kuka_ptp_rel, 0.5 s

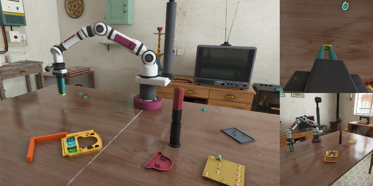R joints 70 55 66 -19 68 97, 178 -489 73, 0 -1 -100, 9 100 -1, 16. Camera 1018 343 416, -89 -34 -30, -37 93 2

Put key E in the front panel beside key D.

PTP_REL {A1 -13.19, A2 -6.82, A3 12.97, A4 2.46, A5 -7.89, A6 3.33}
GRIP(12.3)
